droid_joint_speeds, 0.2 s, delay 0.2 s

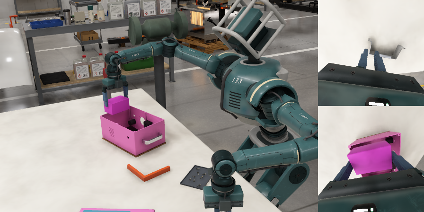R joints 115 41 -120 65 -68 85 79, 571 -344 193, 1 1 -100, -88 -48 -2, 106. L joints 65 92 -71 103 -90 83 -92, 355 501 80, 0 -1 -100, -98 22 0, 19. Torso joints 306. Base. Camera 703 1341 833, -19 -91 -38, -97 22 -5

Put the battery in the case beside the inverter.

[-0.12, 0.02, -0.01, 0.02, -0.04, -0.13, 0.04, 0.13, 0.00, 0.00, 0.00, 0.00, 0.00, 0.00, 0.00, 0.83, 0.000, 0.000, 0.000, 0.00]
